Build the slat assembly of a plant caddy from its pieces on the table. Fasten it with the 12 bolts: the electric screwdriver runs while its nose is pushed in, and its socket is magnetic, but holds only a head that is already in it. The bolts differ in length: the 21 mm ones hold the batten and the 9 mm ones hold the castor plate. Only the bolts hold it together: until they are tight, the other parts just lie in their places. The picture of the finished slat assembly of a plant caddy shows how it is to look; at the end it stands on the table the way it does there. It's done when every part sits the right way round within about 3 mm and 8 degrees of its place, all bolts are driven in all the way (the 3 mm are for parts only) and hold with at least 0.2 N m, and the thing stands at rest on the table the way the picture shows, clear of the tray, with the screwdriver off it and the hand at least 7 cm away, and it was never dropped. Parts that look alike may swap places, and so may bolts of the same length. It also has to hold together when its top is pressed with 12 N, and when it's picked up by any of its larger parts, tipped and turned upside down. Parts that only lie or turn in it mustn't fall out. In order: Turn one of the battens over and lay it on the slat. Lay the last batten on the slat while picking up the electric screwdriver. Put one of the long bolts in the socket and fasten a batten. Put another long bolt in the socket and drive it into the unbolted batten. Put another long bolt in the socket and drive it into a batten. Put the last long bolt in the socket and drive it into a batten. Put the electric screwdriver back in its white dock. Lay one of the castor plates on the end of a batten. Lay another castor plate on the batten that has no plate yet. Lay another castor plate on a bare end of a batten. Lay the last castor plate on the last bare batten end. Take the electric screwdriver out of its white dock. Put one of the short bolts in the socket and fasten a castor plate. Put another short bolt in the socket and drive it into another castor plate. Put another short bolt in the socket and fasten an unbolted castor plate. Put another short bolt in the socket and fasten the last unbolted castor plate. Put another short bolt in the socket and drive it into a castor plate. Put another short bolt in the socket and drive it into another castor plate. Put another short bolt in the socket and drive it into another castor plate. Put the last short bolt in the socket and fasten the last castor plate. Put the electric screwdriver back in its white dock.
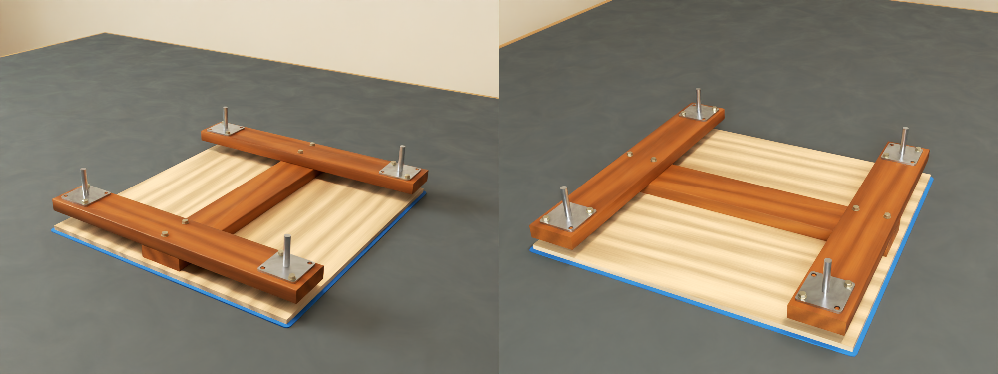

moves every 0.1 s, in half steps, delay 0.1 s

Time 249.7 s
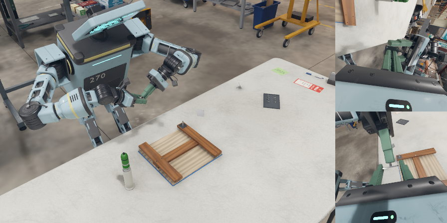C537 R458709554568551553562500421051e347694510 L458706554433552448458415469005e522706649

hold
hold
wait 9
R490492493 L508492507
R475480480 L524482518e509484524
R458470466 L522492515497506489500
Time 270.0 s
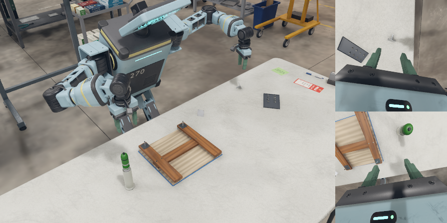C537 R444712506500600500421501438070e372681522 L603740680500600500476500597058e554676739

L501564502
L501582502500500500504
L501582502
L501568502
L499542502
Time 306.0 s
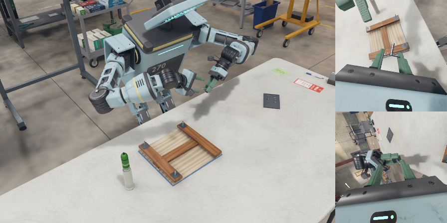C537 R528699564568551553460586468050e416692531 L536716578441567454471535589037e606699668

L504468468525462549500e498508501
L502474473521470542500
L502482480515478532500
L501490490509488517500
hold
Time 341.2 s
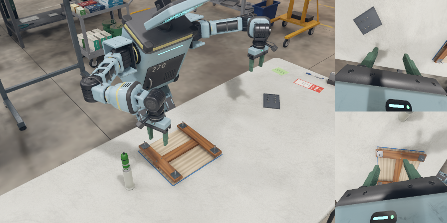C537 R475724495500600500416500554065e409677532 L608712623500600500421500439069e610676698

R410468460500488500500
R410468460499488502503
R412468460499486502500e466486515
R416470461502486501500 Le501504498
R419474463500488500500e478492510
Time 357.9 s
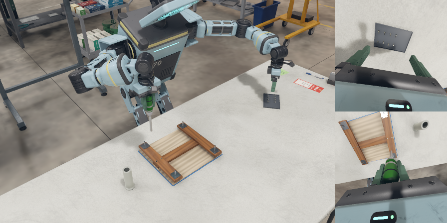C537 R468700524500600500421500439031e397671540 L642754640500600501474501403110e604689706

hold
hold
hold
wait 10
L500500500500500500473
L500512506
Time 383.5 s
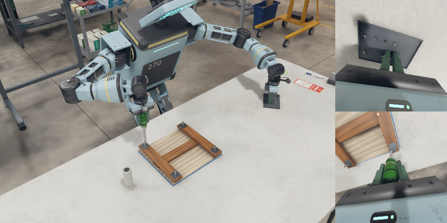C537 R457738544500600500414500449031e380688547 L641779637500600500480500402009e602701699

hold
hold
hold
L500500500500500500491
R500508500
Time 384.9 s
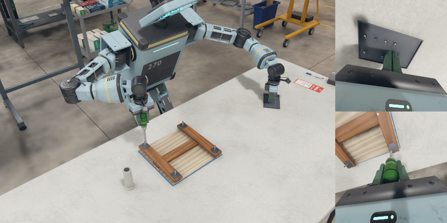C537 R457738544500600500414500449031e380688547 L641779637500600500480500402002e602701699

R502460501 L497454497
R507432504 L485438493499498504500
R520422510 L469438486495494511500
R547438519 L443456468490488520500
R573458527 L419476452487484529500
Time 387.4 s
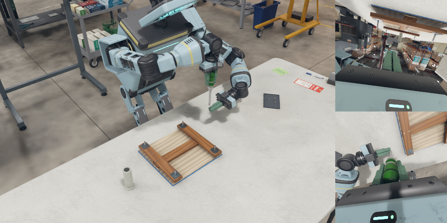C537 R541705578500600500414500449031e470665553 L541747578416521450551500414002e591725683

hold
L499502502500500500500
hold
hold
L500500500
R500504500500490500500
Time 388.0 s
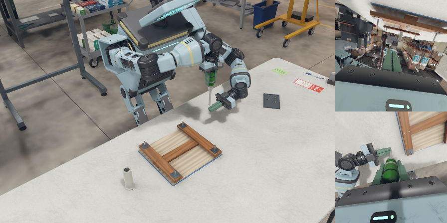C537 R541705578500600500414500449031e470665553 L541747578416520450551500414002e590726682

R501512498500476500500
R501514498500468500500
R501512498500466500500
R500508500500466500500
R500506500500466500500
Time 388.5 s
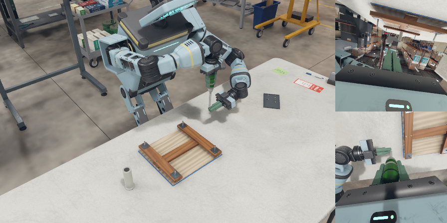C537 R542708578500600500427500431031e470667552 L542747578416521450551500414002e590726682

R500504500500466500500
R500504500500466500500
R500502500500476500500
R500502500500490500500
hold
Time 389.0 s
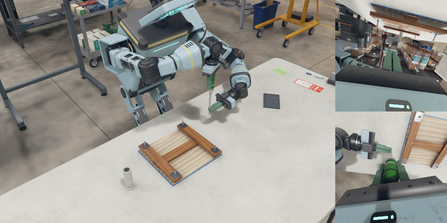C537 R542710578500600500451500413031e470668552 L542747578416521450551500414002e590726682

hold
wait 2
R501500502
R501502502500510500500
R502502501500540500500
R500502500500568500500
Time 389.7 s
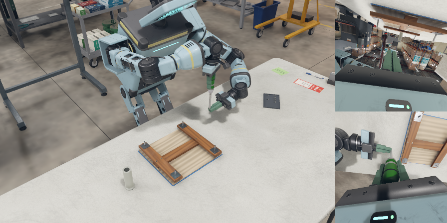C537 R542710578499600500446499416031e471668552 L542747578416521450551500414001e590726682

R500500500500578500500
R500500500501578498500
R500500500501580498500
R500500500500580500500
R500500500500580500500
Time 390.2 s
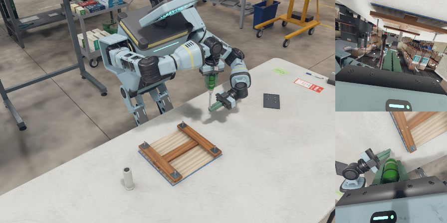C537 R542710578500600500403500475031e471667552 L542747578416521450551500414002e590726682

R500502500500580500500
R498500499500574500500
R498500499500546500500
R499500502500512500500
R499502502500482500500
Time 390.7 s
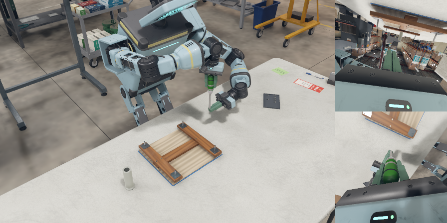C537 R542710578500600500405500532031e470667552 L541747578416521450551500414001e590726682

R500502500500466500500
R500502500500474500500
hold
hold
hold
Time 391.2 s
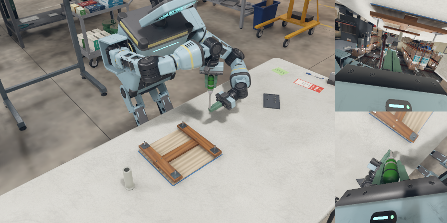C537 R542710578500600500401500515031e470667552 L542747578416521450551500414001e590726682

Re505528497
R500500500
R500500500
R500494500
L500500500500500500514
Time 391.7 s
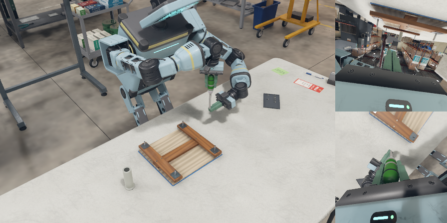C537 R542710578500600500401500515031e471670552 L542747578416521450551500414001e591726682

L500502500500500500507
L500502500
R500490500
R500476500e499480504
R500474500
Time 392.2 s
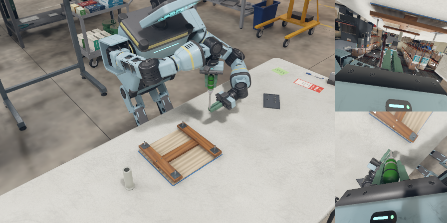C537 R542710578500600500401500516031e471670552 L542747578416521450551500414005e591726682

hold
hold
hold
hold
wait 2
R497496495500498500500 L509498505500500500504
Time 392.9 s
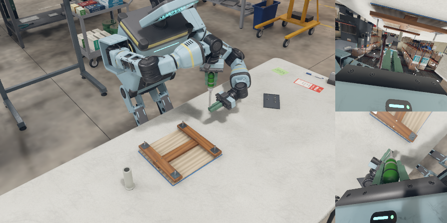C537 R542707578500600500401500516031e471668552 L542747578416521450551500414005e591726682

R490492484500496500500 L526494516
R478492464500492500500 L546492529494502494500
R464502439500486500500 L562494542481506480500
R456512419502480501500 L570502551468514461500e522470544
R451516414502478501500 L570512553452522444500
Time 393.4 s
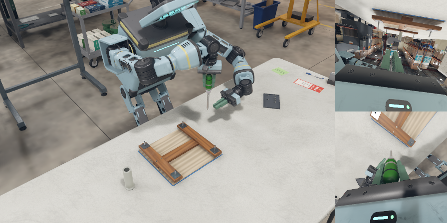C537 R537706570500600500400500509031e465668548 L551746584417523450549491414009e593724688

R449516413500480500500 L570518553445530433500
R449514413498480499500 L569520555444536430500
R449514413499480502500e442506478 L569518555445542433500
R447516413499480502500 L569520555447548434500e511472531
R450516411500478500500 L570520553449552434500
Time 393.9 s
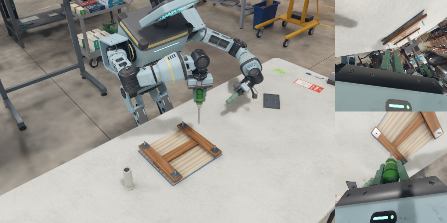C537 R525710549500600500400500491031e449672540 L568749598424546454507436423009e597717700

R450514411500478500500 L571518555453556435500
R449516413500480500500 L570520557456560438500
R451510414498480499500 L573516556457564441500
R451512414500478500500 L573518556461568442500
R451514416500478500500 L573518556467572444500
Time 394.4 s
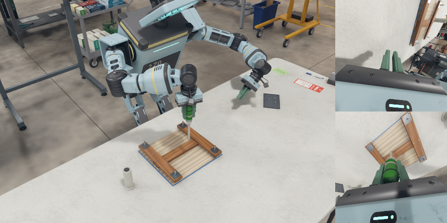C537 R511715524500600501404500471031e436675537 L587754613439571464434430473009e599711708

R449516413500480500500 L573516556471574445500e504476520
R450516411498480499500 L575516556472578448500
R456524424498482499500 L573516556477582451500
R468544446499486502500 L572518558483584453500
R484558470499492502500 L573516556486584456500
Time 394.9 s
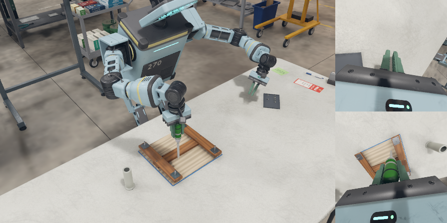C537 R497721498500600500413501452031e430677536 L609760631462590478418479553009e599705713

R495558488 L574516558490588457500
R499542498 L572514558495590461500
R501518502 L574512558500590465500e502480515
L569516555504586468500
L562526549506576473500
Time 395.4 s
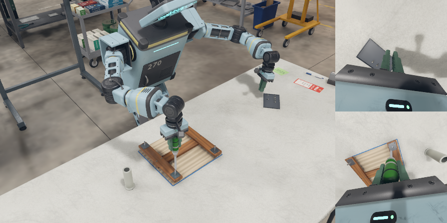C537 R495733494499600500414500449031e430683536 L629764647487599493483505598009e599701718

R500498500 L544538534508558481500
L522546515505528491500
L505542504
L500522500
hold
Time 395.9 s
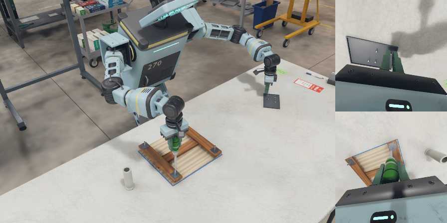C537 R495733494499600500414500449031e430683536 L639774654500600500526500597009e599703718

hold
hold
hold
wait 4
R502504501
R502508501
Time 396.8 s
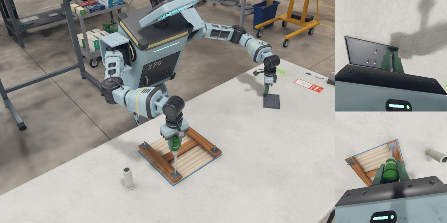C537 R495733494499600500414500449031e430683536 L639774655500600500525500597009e599703718

R500510500
R500506500
R498504501
R499504502
R500504500
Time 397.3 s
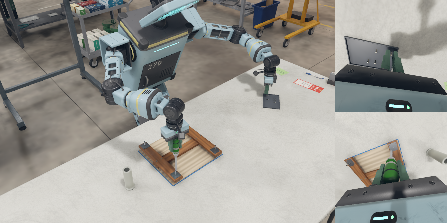C537 R495735494500600500414500449031e430684536 L639774655500600500525500597009e599703718

R500506500
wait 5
R500504500
R498502499
R500502500
hold
hold
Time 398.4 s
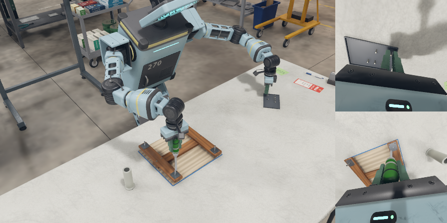C537 R495735494500600500414500449031e430684536 L639774655500600500525500597009e599703718

R499502502
hold
R498502501
hold
R498502499
R499500498
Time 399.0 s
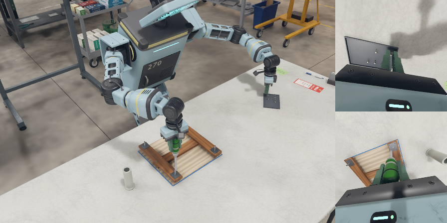C537 R495735495500600500414500448031e429684535 L639774655500600500525500597009e599703718

hold
R501502498
hold
R502498501
R501500502
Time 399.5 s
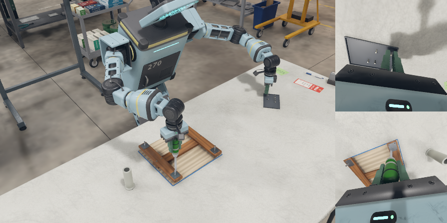C537 R495736494499600500414500449031e430684536 L639774654500600500525500597009e599703718

hold
hold
hold
hold
Re499518502
hold
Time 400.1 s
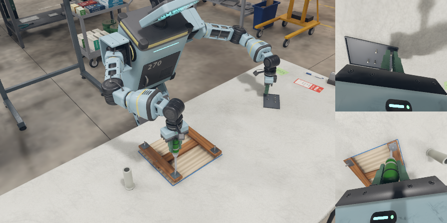C537 R495736494499600500414500449031e430684536 L639774655500600500525500597009e599703718

R499504502
hold
R502502501
R502502501
R501504502
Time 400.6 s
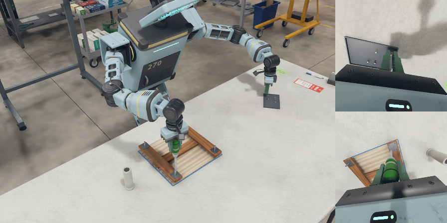C537 R495737494499600500414499449031e430687536 L639774655500600500525500597009e599703718

R499504502
R498502501
R498502499
R498502499
R499502498
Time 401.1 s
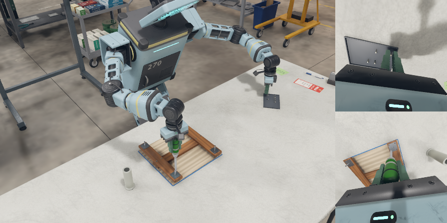C537 R495737495500600500414500449031e430687536 L639774655500600500525500597009e599703718

hold
R501502498
R502500499
hold
R500500500
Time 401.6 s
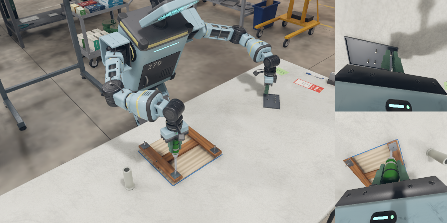C537 R495737494499600501414500448031e430687536 L639774655500600500525500597009e599703718

hold
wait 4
R500502500
R500504500
R500508500
R500510500
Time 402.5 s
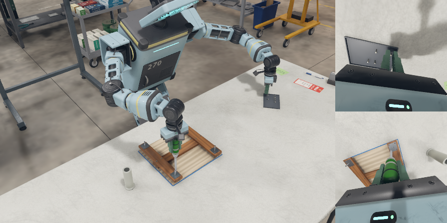C537 R495737494499600500414500449031e430687536 L639774655500600500525500597009e599703718

hold
R500508500
R500510500
hold
hold
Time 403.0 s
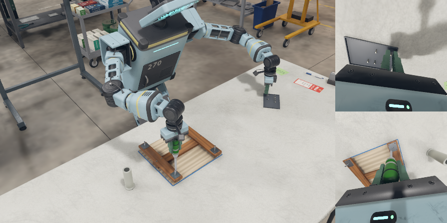C537 R495737494499600500414499449031e430687536 L639774655500600500525500597009e599703718

hold
hold
Re499514502
R500510500
hold
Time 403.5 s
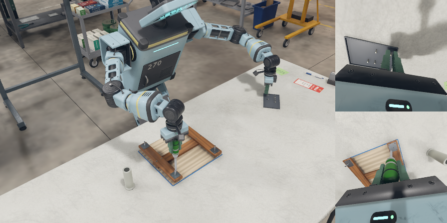C537 R495737494499600500414499449031e430688536 L639774655500600500525500597009e599703718

hold
L501502498
R500510500 L502512499
L504522499498502499500
L502518499
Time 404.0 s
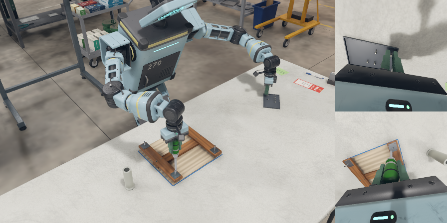C537 R495738495499600500414499449031e430689536 L640776655500600500525500597009e599704718

L500506500500500500500
R500510500
L501500498
hold
R500510500
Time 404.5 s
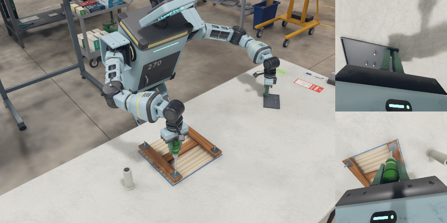C537 R495738495499600500414499449031e430689536 L640778655500600499526501597009e599704717

L500504500
L500510500
R500510500 L500512500
L501512498
R500510500 L501508498
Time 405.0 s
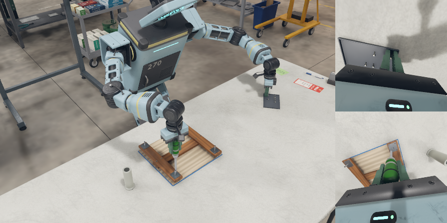C537 R495738495499600500414499449031e430689536 L640779655500600499526501597009e599705717

L500500500
hold
R501510498
L501500498
hold
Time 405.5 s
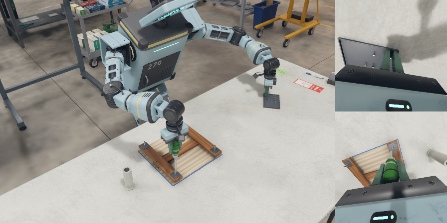C537 R495738495499600500414499448031e430689536 L640779655500600500526500597009e599705717

hold
R500510500 L501500498500500500491
hold
R500512500
hold
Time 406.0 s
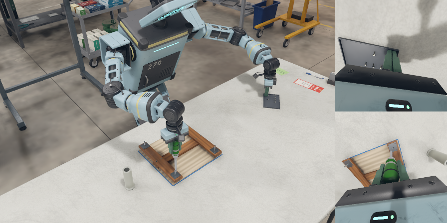C537 R495739495499600500414499448031e430689536 L640779655500600499526501597001e599705717

hold
hold
hold
hold
hold
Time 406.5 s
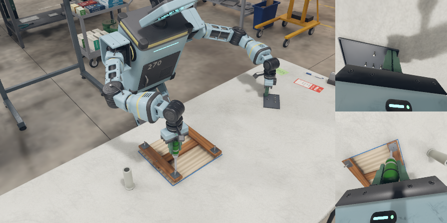C537 R495739495499600500414499448031e430689536 L640779655500600499526501597002e599705717

hold
R500498500 L501488498
R500478500 L501466498
R501452502 L495446494499496502500
R504424507 L486438491499486504500
